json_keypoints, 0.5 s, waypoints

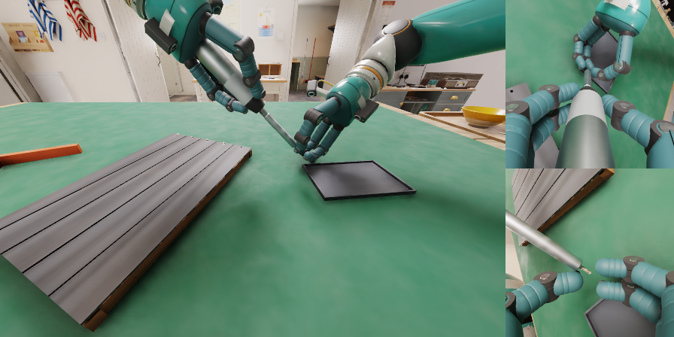R 448 -84 39, -35 67 -66, 57 -40 -71, 10, tips 0 -14 129, 12 13 131, -12 13 131. L 455 2 133, -4 -71 -70, -70 -49 53, 19, tips 0 18 145, 12 -17 146, -12 -18 146. Base. Camera 186 -1 176, 84 -1 -54, -1 -100 0
{"right": {"points": [489.5, -164.7, 117.7, 438.9, -78.4, 49.7, 456.4, -90.6, 28.0], "thumb": [0.0, -14.4, 129.3], "index": [11.5, 13.2, 131.0], "middle": [-11.5, 13.1, 130.9]}, "left": {"points": [459.3, 87.7, 217.3, 441.6, -7.1, 143.3, 468.5, 11.7, 122.9], "thumb": [0.0, 18.0, 145.1], "index": [11.5, -17.2, 146.1], "middle": [-11.5, -18.4, 146.3]}, "base": [0.0, 0.0, 0.000]}

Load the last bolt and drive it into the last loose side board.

{"right": {"points": [485.9, -179.6, 168.0, 435.6, -94.7, 97.9, 453.3, -107.5, 76.4], "index": [11.5, 13.3, 130.9], "middle": [-11.5, 13.5, 130.9]}, "left": {"points": [484.2, 77.1, 260.7, 466.0, 12.6, 160.4, 485.1, 24.5, 152.2], "thumb": [0.0, -8.1, 133.1], "index": [11.5, 5.8, 135.0], "middle": [-11.5, 6.6, 134.3]}, "base": [0.0, 0.1, 0.000]}
